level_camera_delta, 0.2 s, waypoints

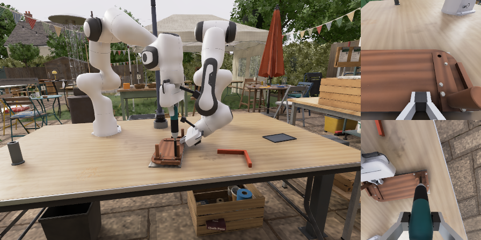R -30 151 726, 1 100 0, -27 0 -96, 31. L 0 346 916, -85 52 8, 10 1 99, 0. Camera 380, -1 25 97, 100 3 0

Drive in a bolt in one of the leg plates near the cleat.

R500499499500500500490 L500506502500500499501
